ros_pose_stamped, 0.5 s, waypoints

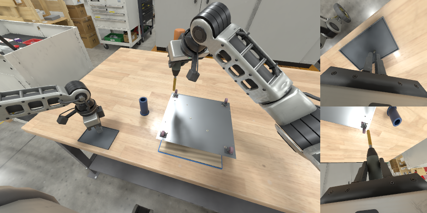R 558 83 277, 57 37 -74, -53 85 1, 34. L 361 367 27, 0 0 -100, 73 68 1, 9. Base. Head 16 46. Camera 118 22 506, 67 19 -72, 27 -96 0
right_pose: {position: {x: 0.5580, y: 0.0827, z: 0.2774}, orientation: {x: -0.258, y: 0.895, z: 0.104, w: 0.348}}
right_gripper: {position: 0.0342}
left_pose: {position: {x: 0.3615, y: 0.3672, z: 0.0270}, orientation: {x: 0.397, y: 0.918, z: 0.002, w: 0.001}}
left_gripper: {position: 0.0087}
base: {forward: 0.0000, left: 0.0000, turn_left: 0.000}
head: {pan: 0.273, tilt: 0.801}

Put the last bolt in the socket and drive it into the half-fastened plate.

right_pose: {position: {x: 0.5575, y: 0.0825, z: 0.2786}, orientation: {x: -0.257, y: 0.895, z: 0.105, w: 0.349}}
right_gripper: {position: 0.0000}
left_pose: {position: {x: 0.3621, y: 0.3663, z: 0.0110}, orientation: {x: 0.417, y: 0.909, z: 0.002, w: 0.001}}
left_gripper: {position: 0.0094}
base: {forward: 0.0001, left: 0.0001, turn_left: 0.000}
head: {pan: 0.275, tilt: 0.801}
